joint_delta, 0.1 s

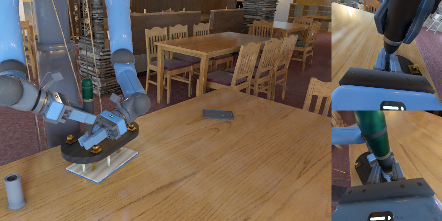R joints 12 13 92 64 -101 103, 526 -109 221, 11 88 -47, 99 -14 -4, 30. L joints -18 13 70 73 -60 95, 525 -125 140, 18 -94 -30, -98 -20 4, 14. Torso joints 724. Base. Camera 1292 -403 573, -74 55 -38, 58 81 3

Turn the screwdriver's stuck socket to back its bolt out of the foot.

R509489505513508473470 L493493510495523502486 B500500500
